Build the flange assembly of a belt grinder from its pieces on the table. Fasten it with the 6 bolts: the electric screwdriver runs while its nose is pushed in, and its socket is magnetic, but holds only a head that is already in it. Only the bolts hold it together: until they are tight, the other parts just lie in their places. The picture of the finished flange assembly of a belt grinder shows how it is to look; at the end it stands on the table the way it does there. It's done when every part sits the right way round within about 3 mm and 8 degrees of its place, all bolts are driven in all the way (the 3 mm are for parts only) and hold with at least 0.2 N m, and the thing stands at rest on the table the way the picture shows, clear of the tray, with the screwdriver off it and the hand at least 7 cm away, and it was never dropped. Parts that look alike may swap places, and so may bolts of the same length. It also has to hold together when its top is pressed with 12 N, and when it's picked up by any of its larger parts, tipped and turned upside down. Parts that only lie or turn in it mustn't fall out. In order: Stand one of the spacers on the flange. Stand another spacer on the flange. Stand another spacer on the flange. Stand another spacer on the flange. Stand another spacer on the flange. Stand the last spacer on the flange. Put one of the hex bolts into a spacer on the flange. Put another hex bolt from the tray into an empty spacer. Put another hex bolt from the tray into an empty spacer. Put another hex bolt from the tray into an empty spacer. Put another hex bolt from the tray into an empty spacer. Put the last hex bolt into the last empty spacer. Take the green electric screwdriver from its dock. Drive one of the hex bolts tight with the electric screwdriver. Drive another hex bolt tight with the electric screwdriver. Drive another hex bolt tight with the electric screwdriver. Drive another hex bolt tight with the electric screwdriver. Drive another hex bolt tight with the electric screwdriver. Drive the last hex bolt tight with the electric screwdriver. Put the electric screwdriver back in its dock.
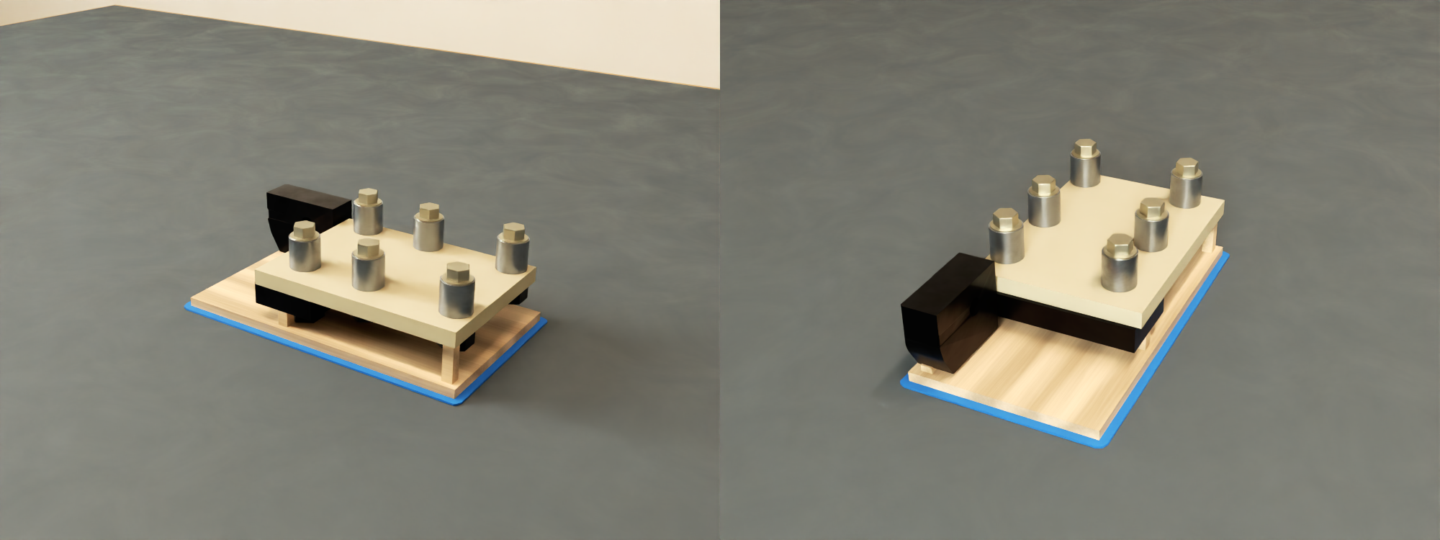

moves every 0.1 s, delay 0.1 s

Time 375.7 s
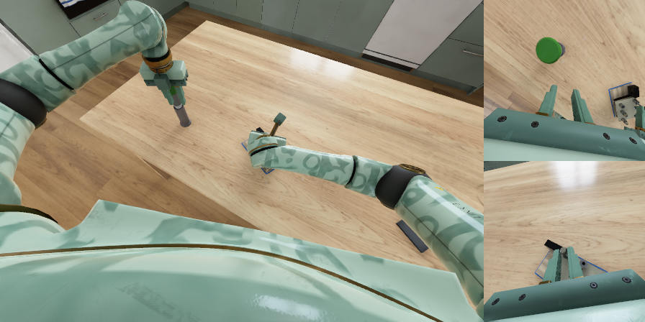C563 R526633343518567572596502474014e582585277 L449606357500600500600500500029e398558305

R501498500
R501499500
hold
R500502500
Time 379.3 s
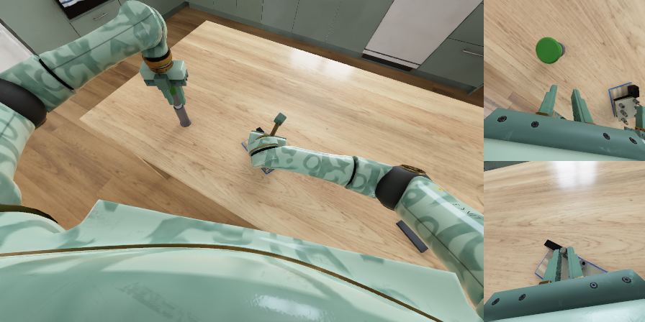C563 R526633343518567572596502474014e582585277 L449606357500600500600500500029e398558305

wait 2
R500501500
R500502500
R500504499
R500506499
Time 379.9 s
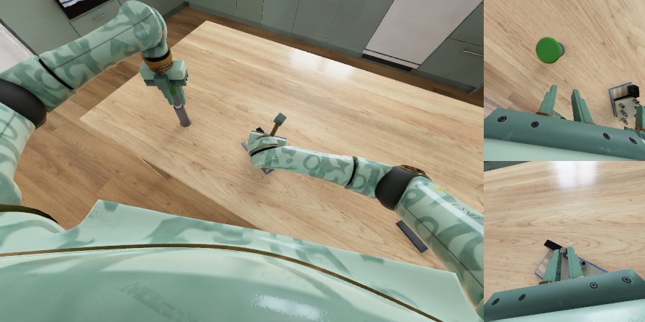C563 R526633343518567572596502473014e582585277 L449606357500600500600500500029e398558305

R500500500
hold
R500500500
hold
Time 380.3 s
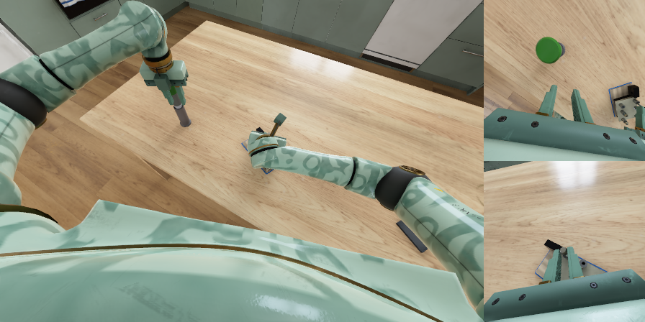C563 R526633343518567572596502474014e582586276 L449606357500600500600500500029e398558305

hold
hold
hold
hold
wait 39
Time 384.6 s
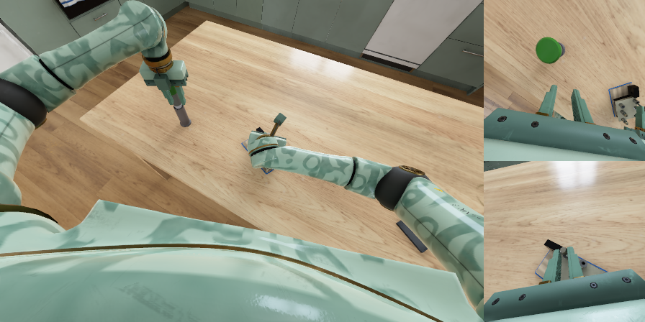C563 R526633343518567572596502473014e582586276 L449606357500600500600500500029e398558305

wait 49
R500499500
R500500501
R501501501
R500502500
R500504499
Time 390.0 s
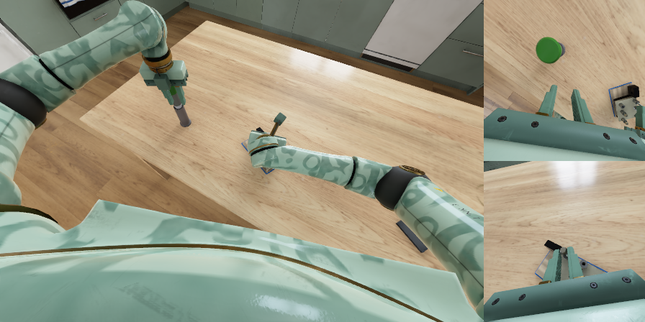C563 R526633343518567572596502474014e582586277 L449606357500600500600500500029e398558305

R500500500
R500500499
hold
hold
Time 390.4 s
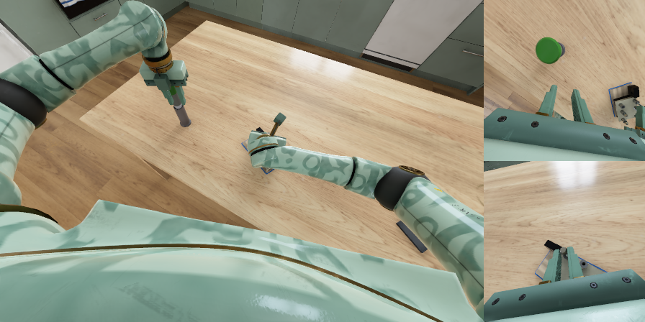C563 R526633343518567572596502473014e582586276 L449606357500600500600500500029e398558305

hold
hold
hold
hold
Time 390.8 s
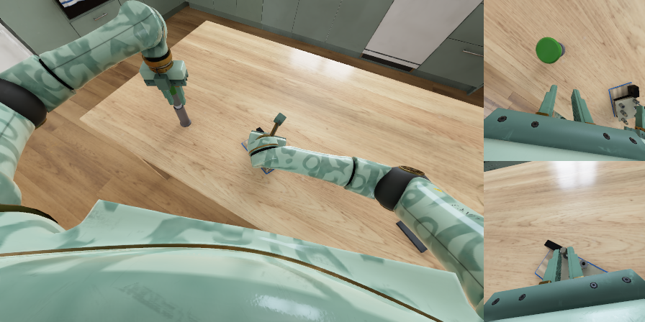C563 R526633343518567572596502473014e582586276 L449606357500600500600500500029e398558305

hold
hold
R500500500
hold
